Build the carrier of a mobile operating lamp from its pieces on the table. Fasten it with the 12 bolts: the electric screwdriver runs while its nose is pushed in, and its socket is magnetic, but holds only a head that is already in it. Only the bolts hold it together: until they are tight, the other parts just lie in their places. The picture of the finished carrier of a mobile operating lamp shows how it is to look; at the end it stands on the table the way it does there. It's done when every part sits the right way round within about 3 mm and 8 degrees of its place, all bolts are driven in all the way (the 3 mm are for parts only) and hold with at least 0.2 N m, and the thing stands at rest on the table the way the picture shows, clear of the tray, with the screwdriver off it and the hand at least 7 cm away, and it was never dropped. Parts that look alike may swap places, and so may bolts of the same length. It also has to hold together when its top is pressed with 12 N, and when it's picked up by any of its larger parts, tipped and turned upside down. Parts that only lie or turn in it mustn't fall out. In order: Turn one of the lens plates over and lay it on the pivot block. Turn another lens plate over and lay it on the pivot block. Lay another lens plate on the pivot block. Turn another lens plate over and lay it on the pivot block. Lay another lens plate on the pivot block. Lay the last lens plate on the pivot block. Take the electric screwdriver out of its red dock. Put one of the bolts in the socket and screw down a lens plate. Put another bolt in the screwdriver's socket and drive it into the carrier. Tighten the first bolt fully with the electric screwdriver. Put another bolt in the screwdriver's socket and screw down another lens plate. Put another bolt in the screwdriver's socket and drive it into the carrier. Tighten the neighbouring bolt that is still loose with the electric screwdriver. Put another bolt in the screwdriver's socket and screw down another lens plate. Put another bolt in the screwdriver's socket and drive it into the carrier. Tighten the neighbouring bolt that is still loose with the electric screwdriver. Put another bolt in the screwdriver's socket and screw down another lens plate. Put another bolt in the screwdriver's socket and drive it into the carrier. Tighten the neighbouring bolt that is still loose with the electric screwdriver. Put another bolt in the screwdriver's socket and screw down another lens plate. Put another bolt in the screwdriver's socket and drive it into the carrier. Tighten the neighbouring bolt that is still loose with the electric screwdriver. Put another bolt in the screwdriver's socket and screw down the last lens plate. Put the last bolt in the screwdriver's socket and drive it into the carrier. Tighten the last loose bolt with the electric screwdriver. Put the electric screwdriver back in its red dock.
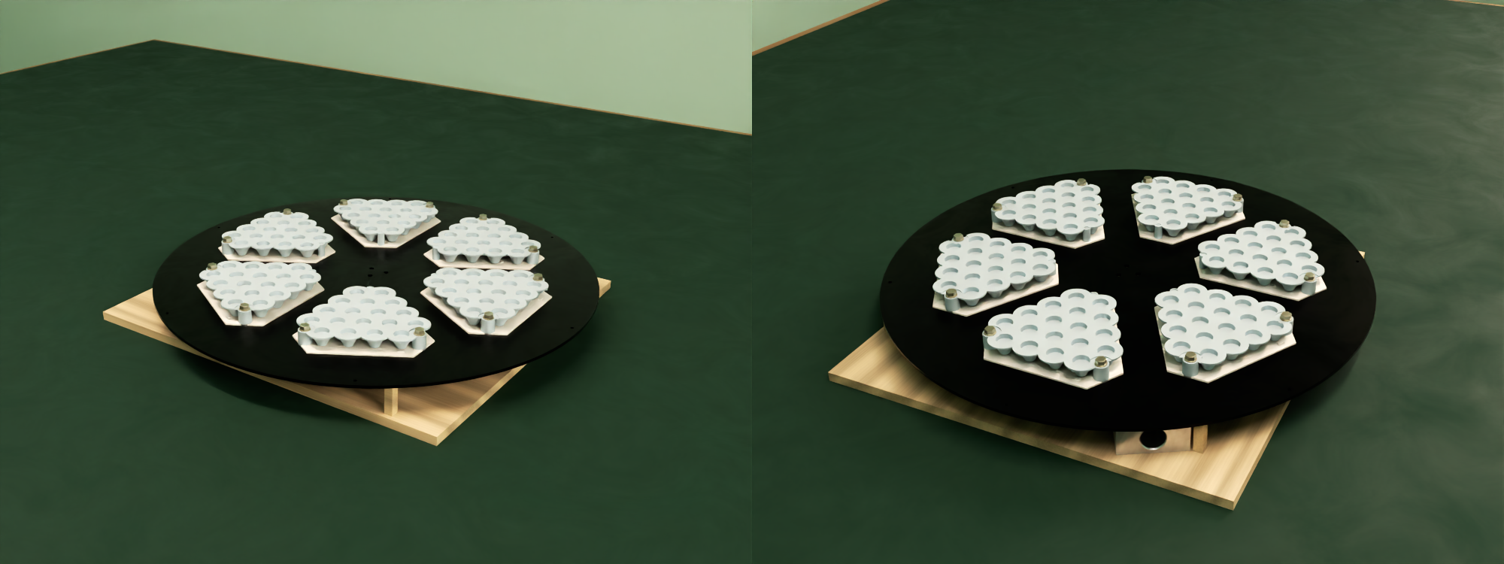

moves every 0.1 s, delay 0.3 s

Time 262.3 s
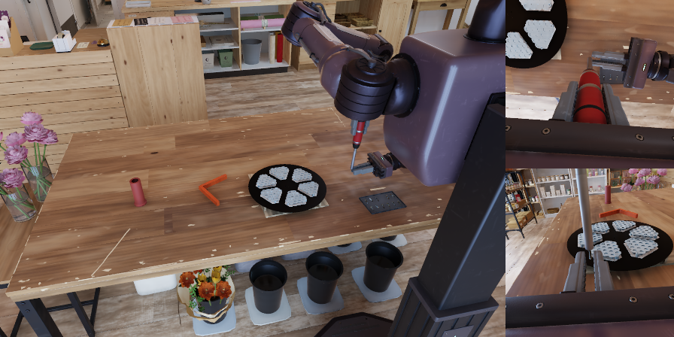C535 R594688521403514480480501598004e691615488 L590647521500600500598500520029e532549485

R509511494485508474500 L459508527
R510510494485509474500 L459509527e496504499
R510509494486511474500 L460510526
R511509493487512474500 L461510525
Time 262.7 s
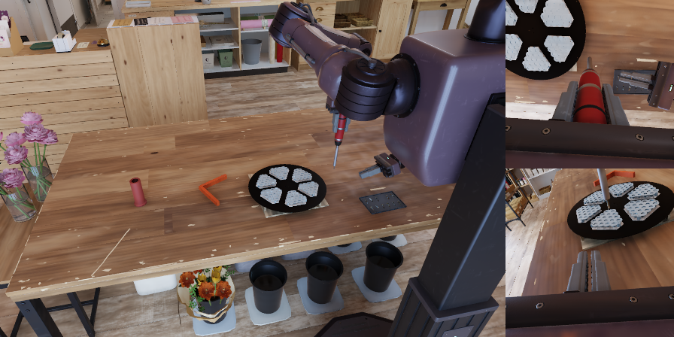C535 R600692519408533482488520597004e699610488 L576648526500600500598500520029e524548482

R512509493489514475500 L461509523
R512510493490515475500 L460508524
R513509494491516475500 L459508526
R513508494492518475500 L461509526e513521509
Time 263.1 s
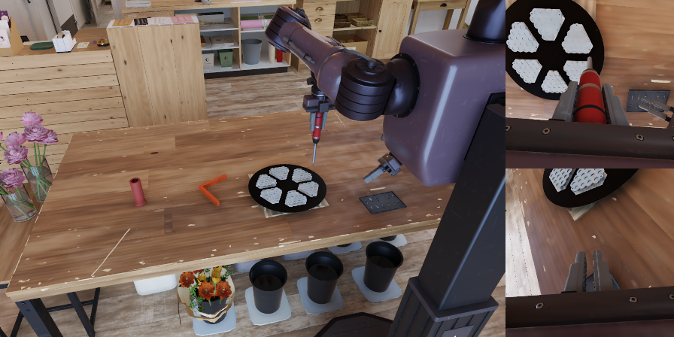C535 R605697517428567485521541589009e704604489 L556654540500600500598500520029e522551482

R513508493494519476500e487503508 L465509525e518528510
R513508493496520476500 L475513516
R514508493497521476500 L488516506
R513505496500520478500 L496509501
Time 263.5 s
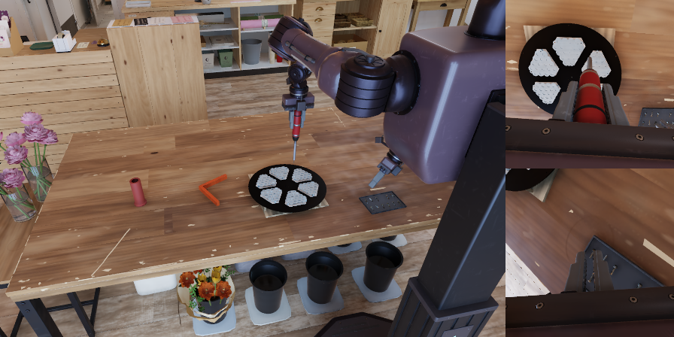C535 R610701515451586490553539575009e702602491 L540657551500600500598500520029e524557484

R512506494501519479500 L499504497
R509506495501516483500 L500499497
R506508497501510489500
R503507497501505494500
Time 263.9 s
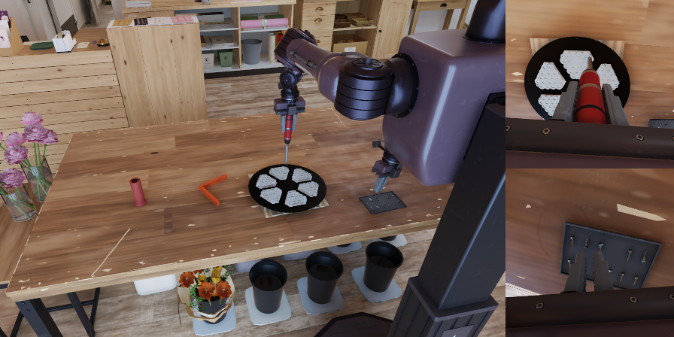C535 R617705513486599498586514549009e695606494 L533664556500600500598500520029e528565486

hold
hold
R501499499
hold
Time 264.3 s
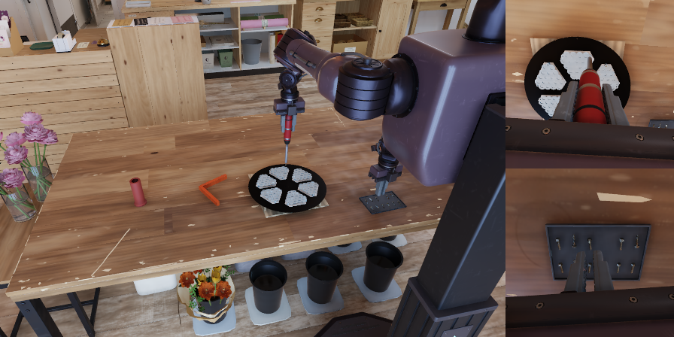C535 R619708512500600500593500536009e686608495 L533664556500600500598500520029e528565486

hold
hold
hold
hold
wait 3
